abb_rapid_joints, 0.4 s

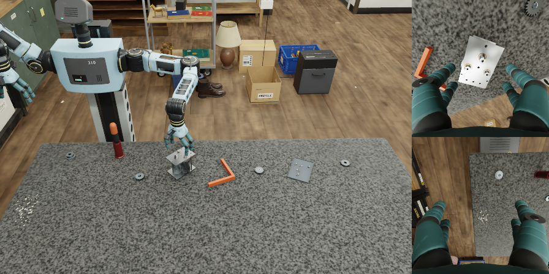R joints -9 143 32 109 -37 85 127, 389 -222 381, 0 0 -100, 0 100 0, 112, tips 19 -66 131, 19 66 131, -19 66 131, -19 -66 131. L joints 87 80 -90 95 -91 88 -106, 448 450 147, -1 0 -100, -51 -86 0, 82, tips 19 49 131, 19 -49 131, -19 -50 131, -19 49 131. Torso joints 658. Base. Camera 1597 554 1146, -77 1 -63, 2 100 0
T_ROB_R: MoveAbsJ [-9.4,142.7,31.6,108.9,-36.7,84.8,126.5], vmax, fine, tool0;
T_ROB_R: g_MoveTo 111.7;
T_ROB_R: Set_thumb [18.6,-65.8,131.2];
T_ROB_R: Set_index [18.6,65.7,131.2];
T_ROB_R: Set_middle [-18.6,65.7,131.2];
T_ROB_R: Set_ring [-18.6,-65.7,131.2];
T_ROB_L: MoveAbsJ [87.4,79.8,-90.1,94.9,-90.8,87.5,-105.6], vmax, fine, tool0;
T_ROB_L: g_MoveTo 82.3;
T_ROB_L: Set_thumb [18.6,49.4,131.0];
T_ROB_L: Set_index [18.6,-49.0,131.1];
T_ROB_L: Set_middle [-18.6,-50.2,131.4];
T_ROB_L: Set_ring [-18.6,49.5,131.0];
Set_torso [658.3];
Set_base [0.0,0.0,0.0];

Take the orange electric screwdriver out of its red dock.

T_ROB_L: MoveAbsJ [87.4,79.6,-88.7,96.0,-89.9,89.3,-84.2], vmax, fine, tool0;
T_ROB_L: g_MoveTo 79.1;
T_ROB_L: Set_thumb [18.6,47.4,130.7];
T_ROB_L: Set_index [18.6,-47.5,130.9];
T_ROB_L: Set_middle [-18.6,-47.8,131.6];
T_ROB_L: Set_ring [-18.6,48.3,131.2];
Set_base [0.0,0.1,0.0];
